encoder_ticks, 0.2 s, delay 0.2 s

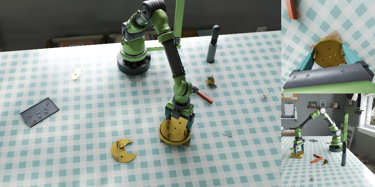R joints -19 34 0 98 -13 57 41, 417 148 811, -3 2 -100, 62 78 0, 90. Camera 1229 -98 1974, -64 7 -76, 11 99 0
1835,2439,2050,3162,1897,2697,2512,90

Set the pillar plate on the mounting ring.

1838,2443,2050,3158,1898,2695,2510,80
